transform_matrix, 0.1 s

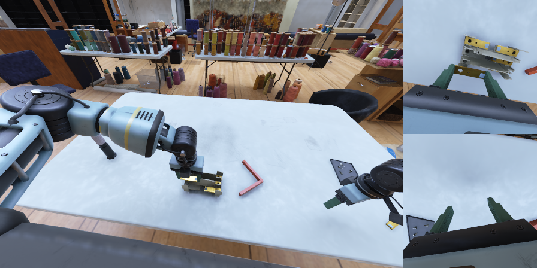R 411 -468 73, 1 0 -100, -34 94 0, 79. L 422 92 104, 0 0 -100, -1 -100 0, 67. Base. Head 7 45. Camera 173 10 600, 70 9 -70, 13 -99 0
right matrix: -0.941 -0.338 0.009 0.411 -0.338 0.941 0.002 -0.468 -0.009 -0.001 -1.000 0.073; gripper: 0.079
left matrix: 1.000 -0.012 0.000 0.422 -0.012 -1.000 0.004 0.092 0.000 -0.004 -1.000 0.104; gripper: 0.067
base: 0.000 0.000 0.000
head: 0.129 0.781

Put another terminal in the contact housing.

right matrix: -0.929 -0.370 0.010 0.406 -0.371 0.929 -0.006 -0.519 -0.007 -0.010 -1.000 0.067
left matrix: 1.000 -0.022 -0.001 0.420 -0.022 -1.000 0.004 0.087 -0.002 -0.003 -1.000 0.102; gripper: 0.057
